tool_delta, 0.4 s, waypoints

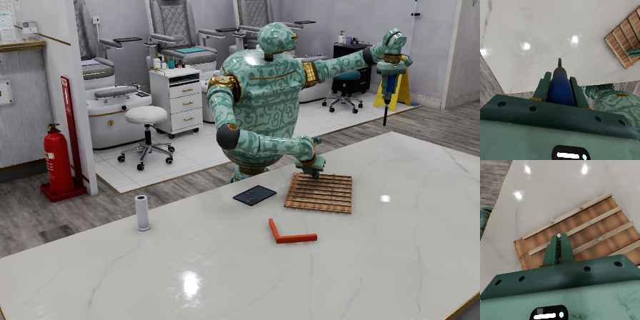R 303 780 1772, 35 75 56, 88 -6 -48, 6. L 619 483 1950, 0 100 0, -95 0 -30, 34. Base. Camera 816, 0 38 93, 100 0 0

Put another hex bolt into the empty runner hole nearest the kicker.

R498499502500500500494 L500500499500500500466 B500500500
